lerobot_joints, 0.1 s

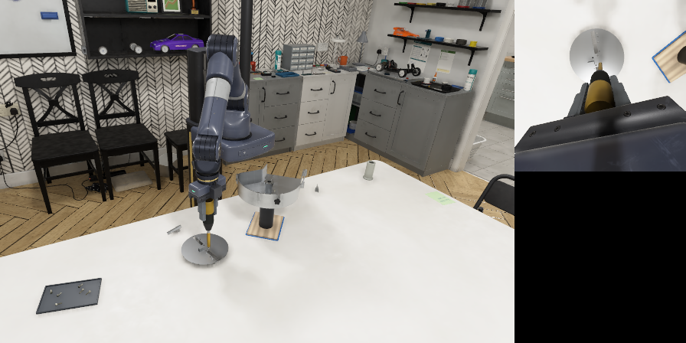R joints 46 57 70 0 53 -54, 430 -391 152, 0 0 -100, -14 99 0, 36. Torso joints 585. Base. Camera 1180 -896 776, -65 61 -46, 66 75 5
{"j1.pos": 46.5, "j2.pos": 57.3, "j3.pos": 69.9, "j4.pos": 0.1, "j5.pos": 53.2, "j6.pos": -54.4, "grip.pos": 33, "t1.pos": 585.5, "forward.pos": 0.0, "left.pos": 0.0, "turn_left.pos": 0.0}

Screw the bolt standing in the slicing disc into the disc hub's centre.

{"j1.pos": 46.3, "j2.pos": 57.5, "j3.pos": 70.2, "j4.pos": 0.1, "j5.pos": 52.8, "j6.pos": -54.2, "grip.pos": 0, "t1.pos": 585.6, "forward.pos": 0.1, "left.pos": 0.0, "turn_left.pos": 0.0}
